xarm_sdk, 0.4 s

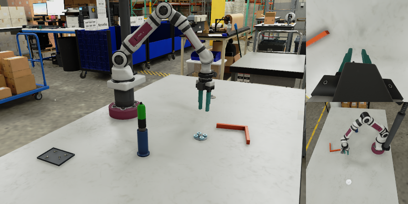R 381 133 53, 0 -2 -100, -96 28 -1, 30. Camera 748 -943 504, -49 80 -35, 86 51 -3
arm.set_servo_cartesian([380.8, 132.5, 53.0, -179.6, -0.9, -106.4])
arm.set_gripper_position(316)

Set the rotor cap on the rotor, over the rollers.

arm.set_servo_cartesian([360.6, 226.7, 52.4, -180.1, -0.2, -86.0])
